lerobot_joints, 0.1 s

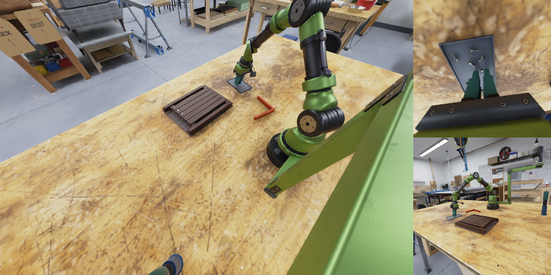R joints 25 42 -4 91 -1 42 -35, 463 -232 27, 20 -4 -98, 19 98 0, 12. Camera 32 450 536, 41 -40 -82, -69 -72 0
{"j1.pos": 25.4, "j2.pos": 41.7, "j3.pos": -3.7, "j4.pos": 90.8, "j5.pos": -1.0, "j6.pos": 42.4, "j7.pos": -35.0, "grip.pos": 13}

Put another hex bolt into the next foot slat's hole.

{"j1.pos": 26.0, "j2.pos": 42.3, "j3.pos": -2.9, "j4.pos": 90.5, "j5.pos": -1.1, "j6.pos": 42.1, "j7.pos": -36.8, "grip.pos": 13}
